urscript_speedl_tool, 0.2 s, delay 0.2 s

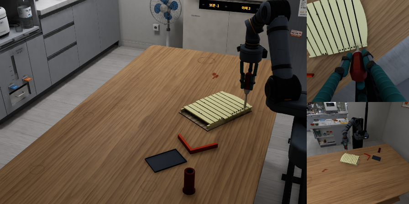R 437 786 1542, 1 100 2, 43 -2 90, 32. Base. Camera 945, -1 49 87, 100 2 0

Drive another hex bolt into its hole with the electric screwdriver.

speedl(in_tool([0.000, -0.001, 0.025, 0.00, 0.00, 0.00]), a=5)
rq_move(216)
set_base([0.000, 0.000, 0.00])
